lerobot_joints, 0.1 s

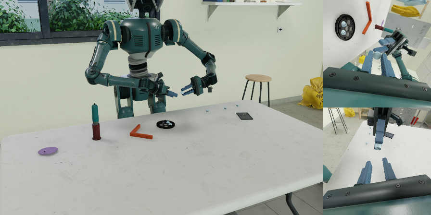R joints 41 33 -69 97 -77 39 -82, 399 51 943, -2 91 -42, 94 17 30, 28. L joints 20 50 -42 97 -54 57 2, 396 121 955, 0 -96 -29, 3 -29 96, 21. Torso joints 490. Base. Camera 1935 -759 1491, -85 40 -34, 43 90 1
{"right_j1.pos": 40.7, "right_j2.pos": 32.8, "right_j3.pos": -68.9, "right_j4.pos": 96.9, "right_j5.pos": -76.6, "right_j6.pos": 38.7, "right_j7.pos": -82.5, "right_grip.pos": 26, "left_j1.pos": 20.3, "left_j2.pos": 50.4, "left_j3.pos": -42.0, "left_j4.pos": 96.6, "left_j5.pos": -53.6, "left_j6.pos": 57.4, "left_j7.pos": 1.8, "left_grip.pos": 19, "t1.pos": 490.1, "forward.pos": 0.0, "left.pos": 0.0, "turn_left.pos": 0.0}

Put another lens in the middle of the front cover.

{"right_j1.pos": 33.2, "right_j2.pos": 31.5, "right_j3.pos": -61.1, "right_j4.pos": 95.2, "right_j5.pos": -62.5, "right_j6.pos": 40.3, "right_j7.pos": -88.7, "right_grip.pos": 26, "left_j1.pos": 16.0, "left_j2.pos": 46.5, "left_j3.pos": -37.4, "left_j4.pos": 95.2, "left_j5.pos": -44.4, "left_j6.pos": 60.2, "left_j7.pos": -5.1, "left_grip.pos": 16, "t1.pos": 490.1, "forward.pos": -0.1, "left.pos": -0.1, "turn_left.pos": 0.0}
